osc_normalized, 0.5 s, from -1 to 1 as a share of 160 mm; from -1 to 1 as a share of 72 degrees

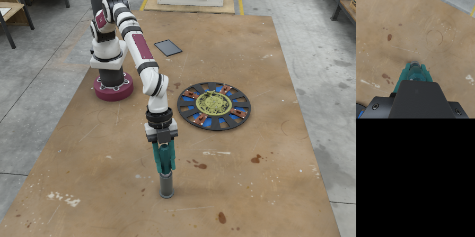R 303 -508 903, 12 -30 -94, -93 -36 -1, 28. Camera 385 -996 1563, -7 72 -69, 100 10 0

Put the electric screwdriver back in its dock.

[0.001, 0.004, -0.005, -0.002, 0.006, 0.000, -0.30]
